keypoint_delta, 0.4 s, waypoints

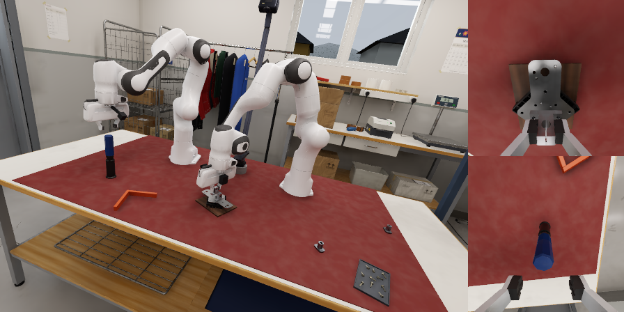R -539 313 1026, 0 100 0, -44 0 -90, 56. L -16 499 905, -1 100 2, 70 0 72, 17. Camera 576, 5 35 94, 99 -13 0

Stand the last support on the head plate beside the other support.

R496502506500499501500499501 L500503501488500486512500510
